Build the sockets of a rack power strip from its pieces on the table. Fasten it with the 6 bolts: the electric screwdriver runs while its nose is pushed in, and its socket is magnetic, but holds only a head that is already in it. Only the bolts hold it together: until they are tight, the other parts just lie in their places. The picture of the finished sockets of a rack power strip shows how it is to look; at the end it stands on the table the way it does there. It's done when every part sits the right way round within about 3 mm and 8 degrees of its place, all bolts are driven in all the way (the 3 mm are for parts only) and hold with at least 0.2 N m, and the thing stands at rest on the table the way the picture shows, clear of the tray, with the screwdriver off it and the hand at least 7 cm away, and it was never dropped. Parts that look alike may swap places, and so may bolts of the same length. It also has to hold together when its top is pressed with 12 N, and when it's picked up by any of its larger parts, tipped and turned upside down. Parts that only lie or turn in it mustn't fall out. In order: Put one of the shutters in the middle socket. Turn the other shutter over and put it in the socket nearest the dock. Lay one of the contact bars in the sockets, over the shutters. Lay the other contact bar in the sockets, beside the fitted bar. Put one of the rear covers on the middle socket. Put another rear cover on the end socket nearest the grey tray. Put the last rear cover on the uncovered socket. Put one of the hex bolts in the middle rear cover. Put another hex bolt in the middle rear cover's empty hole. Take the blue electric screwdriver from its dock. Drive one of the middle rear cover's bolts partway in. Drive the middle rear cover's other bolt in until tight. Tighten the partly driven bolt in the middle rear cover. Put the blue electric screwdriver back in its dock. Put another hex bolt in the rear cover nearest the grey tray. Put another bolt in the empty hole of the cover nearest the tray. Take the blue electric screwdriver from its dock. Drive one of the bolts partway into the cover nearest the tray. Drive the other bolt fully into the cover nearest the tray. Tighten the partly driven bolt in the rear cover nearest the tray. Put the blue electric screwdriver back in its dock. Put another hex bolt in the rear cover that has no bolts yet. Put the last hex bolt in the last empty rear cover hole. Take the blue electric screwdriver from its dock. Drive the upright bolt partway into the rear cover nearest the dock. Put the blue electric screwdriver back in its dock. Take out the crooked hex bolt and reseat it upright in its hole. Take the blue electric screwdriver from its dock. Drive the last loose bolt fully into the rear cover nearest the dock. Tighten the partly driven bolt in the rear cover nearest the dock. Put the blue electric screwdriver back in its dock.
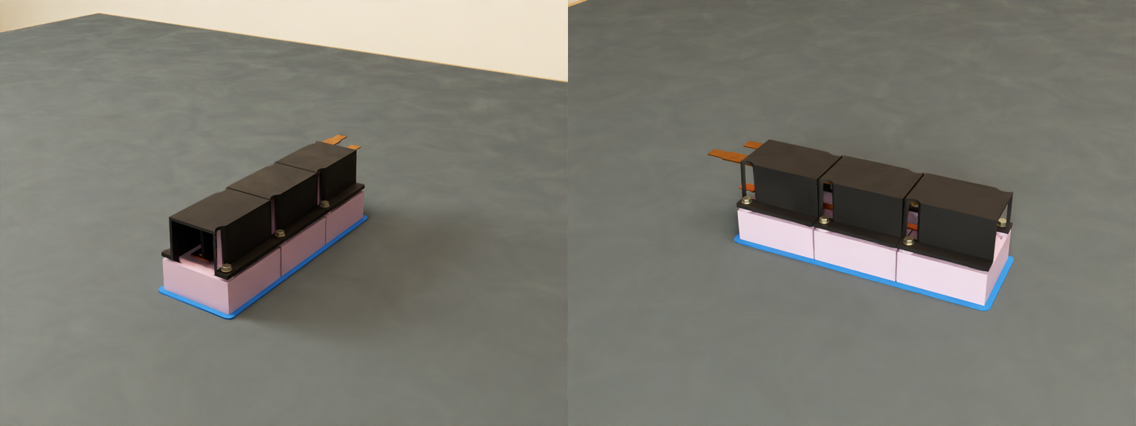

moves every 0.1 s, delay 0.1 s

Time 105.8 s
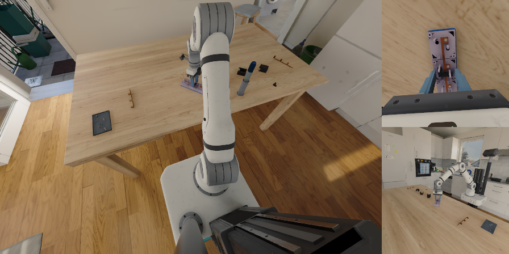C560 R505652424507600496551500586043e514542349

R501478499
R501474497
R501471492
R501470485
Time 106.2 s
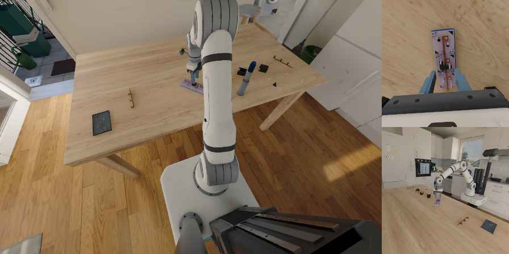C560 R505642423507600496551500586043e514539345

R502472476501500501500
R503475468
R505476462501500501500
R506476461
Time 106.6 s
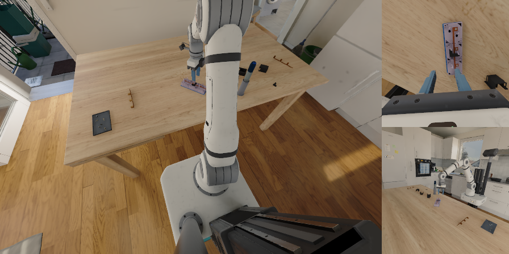C560 R506631412506600497551499586043e516530334

R506476461501500501500
R505476462
R504478464500500501500
R503481468500500501500
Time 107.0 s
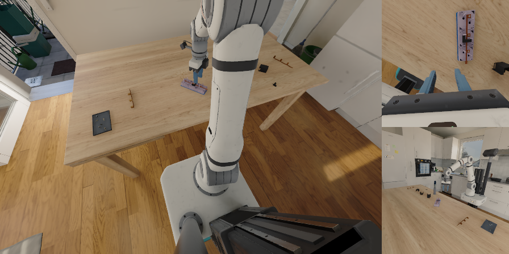C560 R508620396505600499551498586043e518520316

R502486476
R501490484
R500495492
R500498497
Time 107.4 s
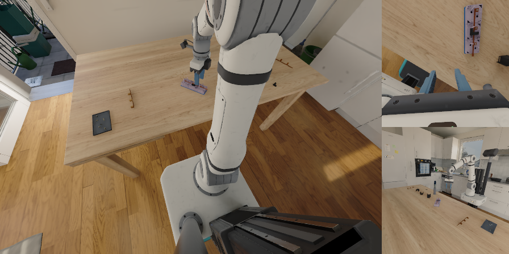C560 R509615387504600500551498586043e519516304

hold
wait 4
R500497500
R500490500e500490499
R500482500e500481500
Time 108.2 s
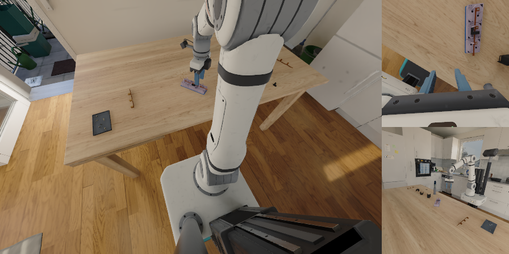C560 R509615386504600499551499586043e520516303

R500476500e500474501
R500473500e500471500
R500469500e500467500
R500468500e500464501
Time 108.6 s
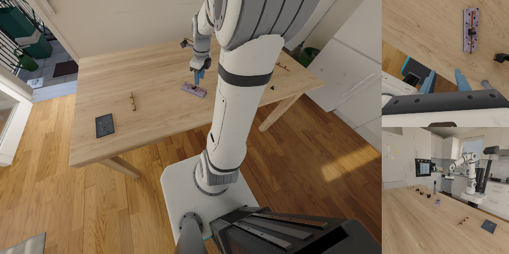C560 R509614386504600499551499586043e520516303

R500469500e500461503
R500472500e500461504
R501477499e500463505
R501483499e499468506
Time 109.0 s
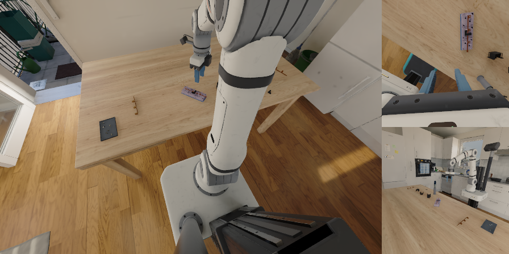C560 R509611386504600499551499586043e520515301

R500491500e499477506
hold
hold
hold
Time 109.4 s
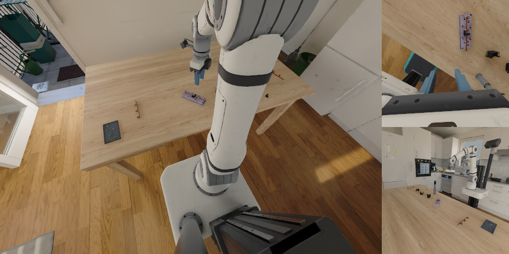C560 R509615386504600499551499586043e520516303

hold
hold
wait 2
B500500502
R498500499 B500500506
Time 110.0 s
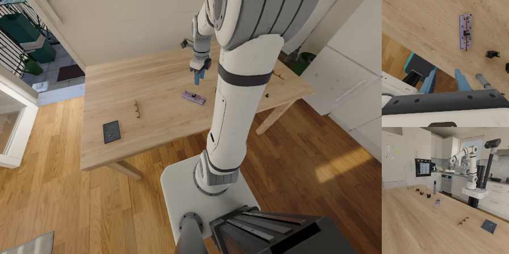C560 R509615386504600499551499586043e520516303

R494500499500499500500 B500500513
R490500498500497500500 B500500522
R486500497500496500500 B500500530
R484500497500496500500 B500500538
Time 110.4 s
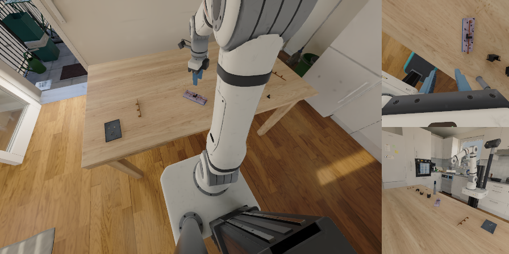C560 R506615386504600499549499587043e519516303

R484500497500497500500 B500501546
R485499496500497500500 B501501553
R484500497500496500500 B500501561
R484500496500496501500 B500502570
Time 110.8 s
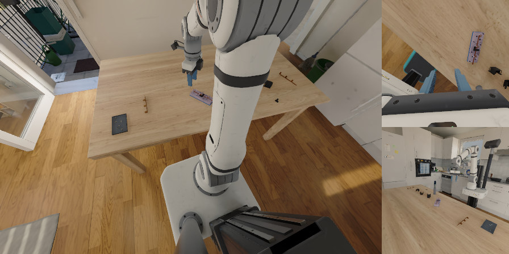C560 R499615384504600500544498590043e518516302

R484500495500496501500 B501502577
R484499495500496500500 B501503584
R484500496500497500500 B501503589
R487500496500497500500 B500504596
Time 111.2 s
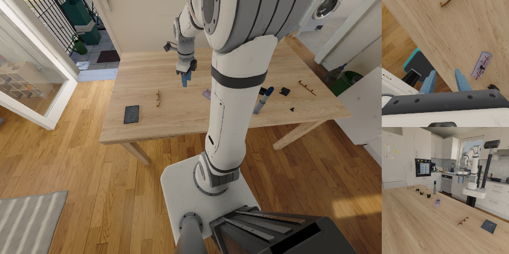C560 R493615382504600500539499592043e517516302

R489499495 B501506598
R488501497500498500500 B500507601
R491500496500498500500 B500506606
R493499495500498501500 B501510609
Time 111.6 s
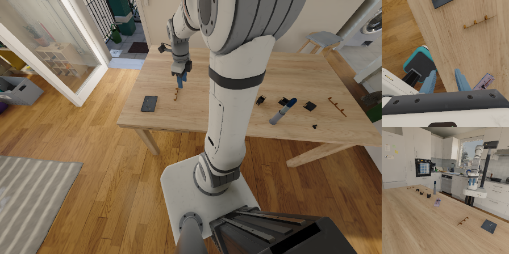C560 R488615381504600500536498593043e516516301

R489501497 B502512609
R492501499500499500500 B500509611
R500497496 B502511616
R494499497500499500500 B505516611
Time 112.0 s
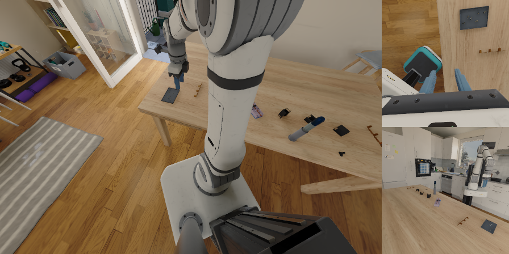C560 R484614380504600500534498594043e514516302

B501512609
R507499499 B500510614
R507496497501501501500 B506518601
R493505506500502499500 B504517590
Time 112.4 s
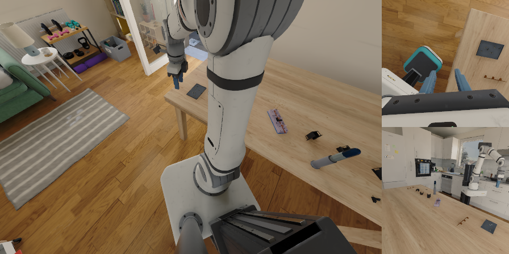C560 R482613380503600501534498594043e514516303

R514501506500504500500 B501510585
R524495501 B502515589
R499502504 B501518587
B498514590
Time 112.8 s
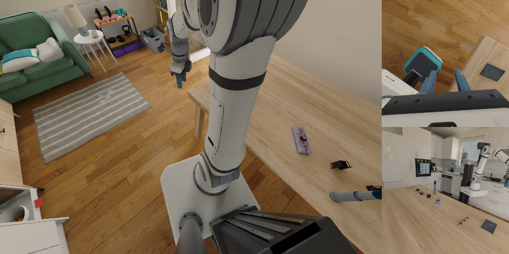C560 R488615380504600500537498593043e517515301

R506496495 B499516594
R496500498 B500522584
R493504502500501499500 B497519583
B498520586
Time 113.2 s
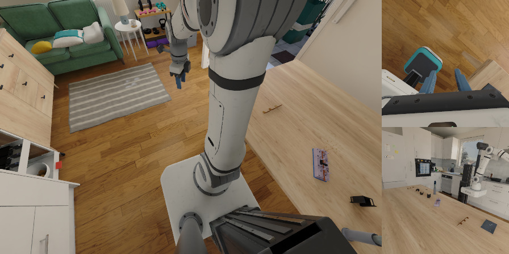C560 R487615380505600500537498593043e518515300

R505497499500501500500 B501525574
R497503504499502499500 B499523563
R516500504500503500500 B497521559
R518497501500503501500 B497524561
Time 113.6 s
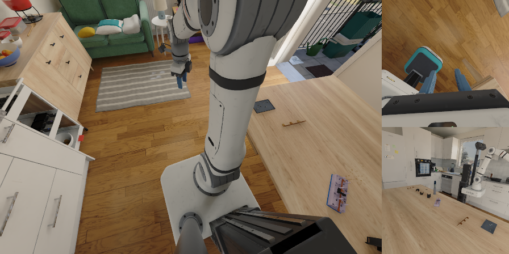C560 R489615380504600500540498592043e515515301

R499501502 B497525563
R496501499500500500500 B497525569
R498499496 B500526565
R498500500 B503528558
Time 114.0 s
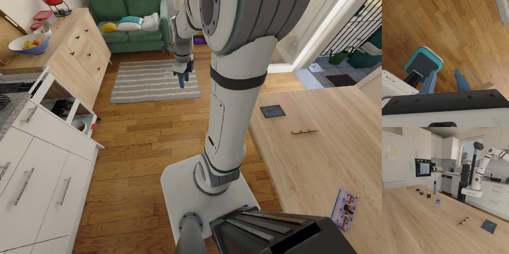C560 R490614381504600500542498591043e515515302

R502501503500501500500 B504527551
R513500503500503500500 B505527542
R516500503500504500500 B506528530
R516500505500504500500 B506528520
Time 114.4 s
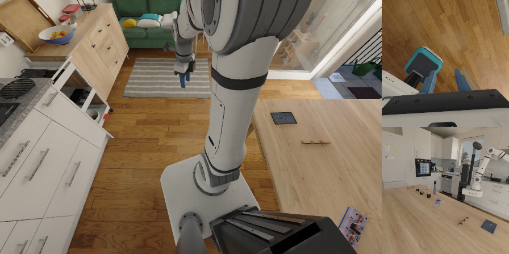C560 R492614382504600500544498590043e516515301

R519500505500504500500 B505528511
R519499503500504500500 B502528504
R514500503500504500500 B496529501
R510500501500503500500 B488528502
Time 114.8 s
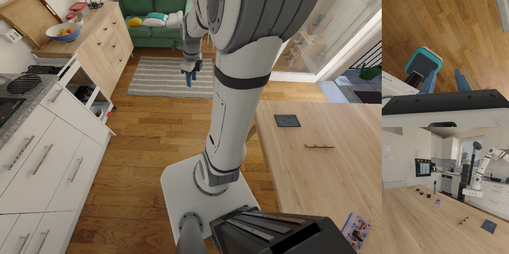C560 R500615383504600499549499587043e518515301

R504499499 B480527510
R496499498500499500500 B472526514
R494499498500498500500 B465525516
R496499498 B459524517
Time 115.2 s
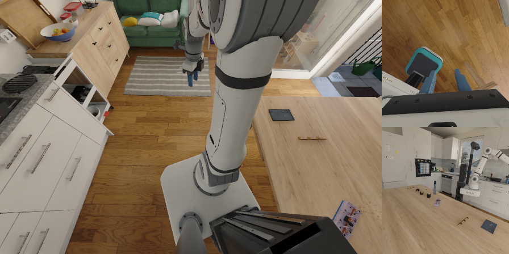C560 R501615383504600499550499587043e518515303

R498499498501499500500 B454523518
R499500499 B449522518
B446521519
R501499500 B445521519
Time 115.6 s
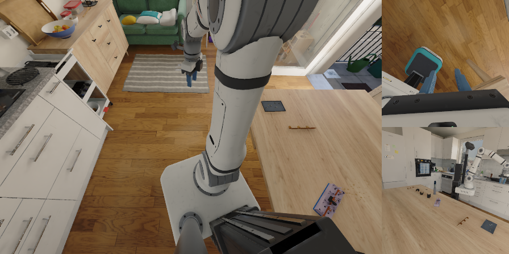C560 R500615383504600500549498587043e517515304

R501500501 B444520519
R502500501 B444519518
B446518518
R502500501 B450518518
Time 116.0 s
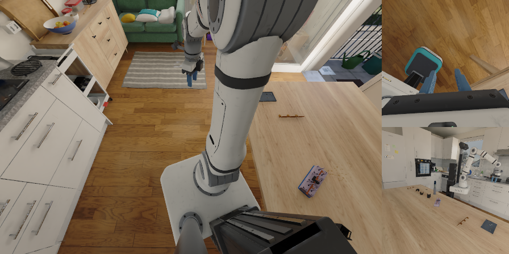C560 R500614384504600500549498587043e517515304

B454517518
R502500502 B459516518
B466516518
R501500501 B473516518
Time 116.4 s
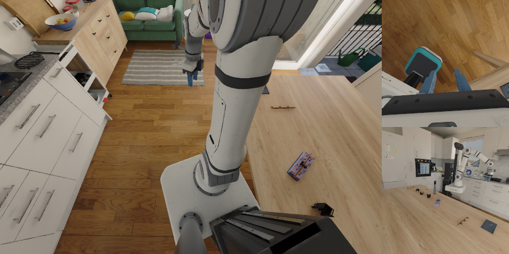C560 R501614384504600500549498587043e517515304

B481515519
R501500501 B489515519
R501500501 B497515518
R502501501 B501515515
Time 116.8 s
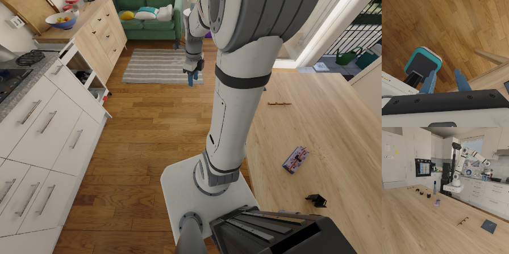C560 R501614384504600500549498587043e518515302

R505501501499501500500 B503515504
R513500503500503500500 B503515493
R518499504500504500500 B503515483
R520499503500504500500 B504515470
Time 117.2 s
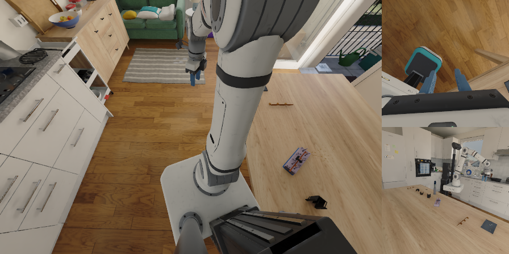C560 R505615385504600500551498586043e519515302

R522500503500505500500 B503515459
R522501503500506499500 B503515449
R521500501500505499500 B503514443
R517500501500504500500 B503514437
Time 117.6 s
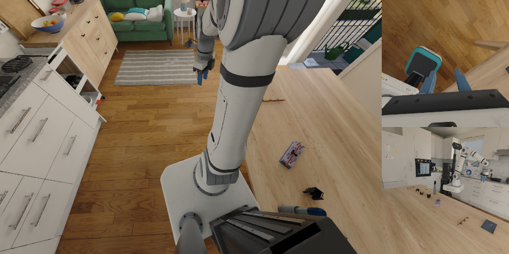C560 R514615386504600499557498582043e520516302

R516500502500503500500 B504514428
R516500501500503500500 B504513421
R516500501500504500500 B504513413
R516500501500504500500 B504513405
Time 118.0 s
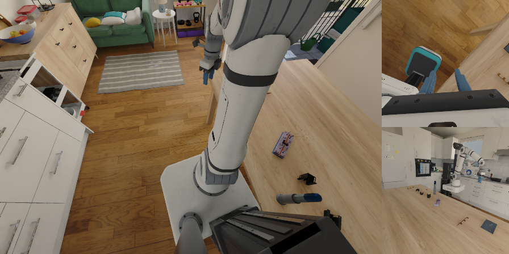C560 R521615387504600499561499579043e521516302

R516499499500503500500 B504511401
R515500501500503499500 B504510394
R515501502500503499500 B503511386
R513499499501503500500 B502510384
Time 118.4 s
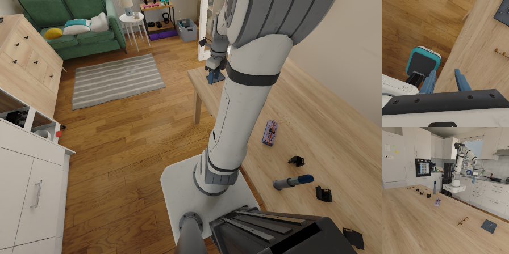C560 R528615387504600498565499576043e523516302

R511500500 B503507383
R510501502500502500500 B501508380
R506499498 B500507377
R506498498500501500500 B502503378
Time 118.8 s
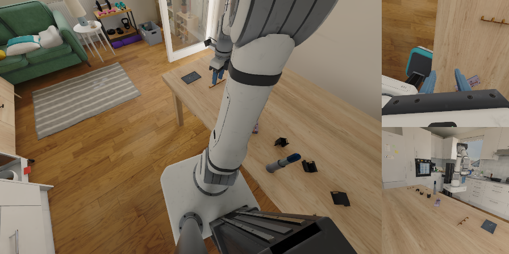C560 R532615387504600499568498574043e524516303

R509502504 B503503376
B499506376
B501502379
R501501503 B502499384
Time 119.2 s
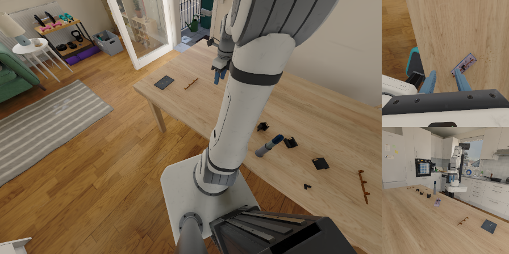C560 R535613388504600499568498573043e525516305

R501503506 B497503385
R494495494501499499500 B499500387
R495499500501498500500 B502494398
R500505509499498500500 B500496396
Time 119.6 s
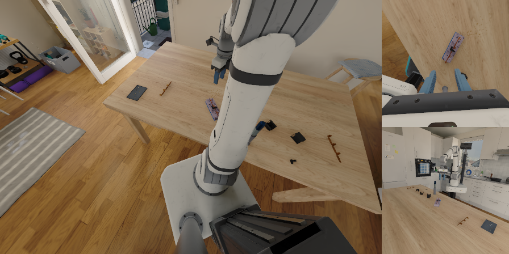C560 R534613388504600499567498574043e524516304

R493499498 B499499396
R493495495501498500500 B502492406
R500504507 B502491405
R497502503500498500500 B499495407
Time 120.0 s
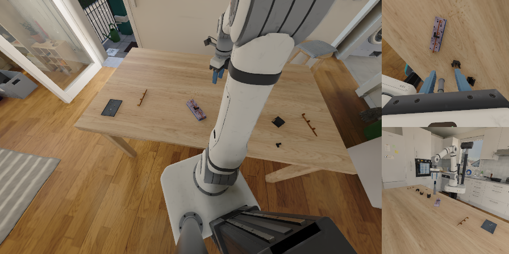C560 R531615387503600498565499576043e523516302

R493495492 B502491411
R496501504500498500500 B503488421
R492504507499498501500 B500493430
R482496494500497500500 B499491434
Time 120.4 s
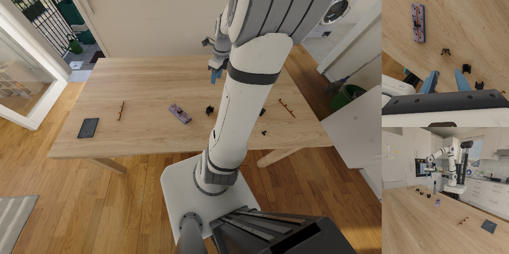C560 R529616388504600498563499577043e523516302

R487499499500497500500 B499488441
R494503505499497500500 B496489441
R494499498 B495489441
R495498498501499500500 B497486450
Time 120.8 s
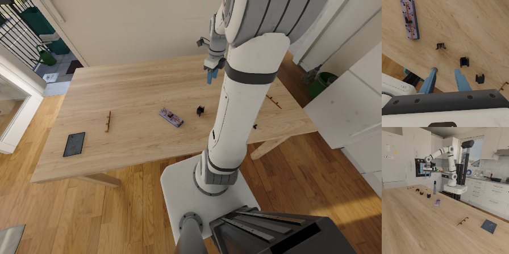C560 R525614388504600499560499580043e523516305

R496502503500498500500 B497486454
R491500500500497500500 B496487461
R488498497500497500500 B497485468
R489501501500497500500 B498485474
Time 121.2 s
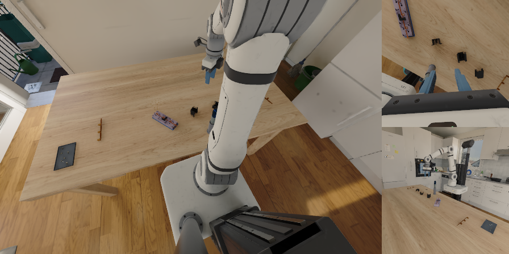C560 R522614388504600499558498582043e523516305

R488501501500497500500
R487499498500497500500
R488499498500497500500
R490501500
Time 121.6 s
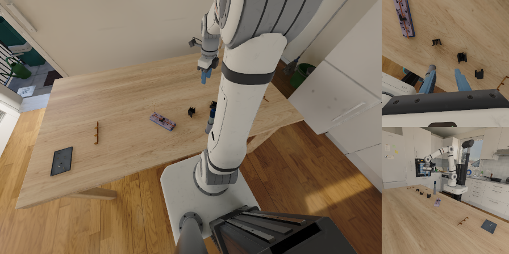C560 R517614388504600499554498584043e521516304

R493500499500499500500
R497499499500499500500
R498499500
hold
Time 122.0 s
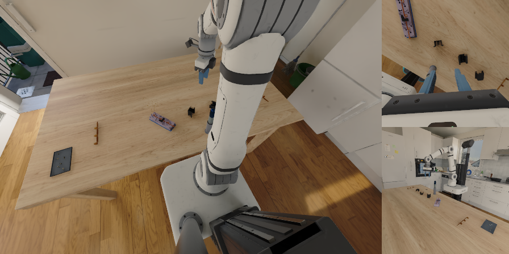C560 R514614388504600499552498585043e521516304

hold
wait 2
B500500500
hold
R500502500
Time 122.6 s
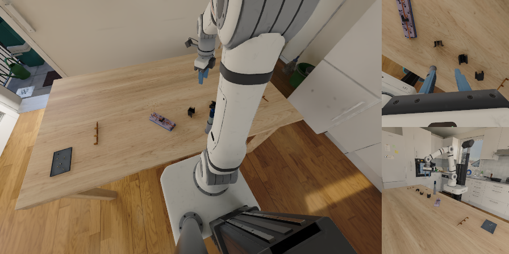C560 R514614388504600499552498585043e521516304

R500508500e500508500
R500515500e500517500
R500522500e500524499
R500526500e500528499
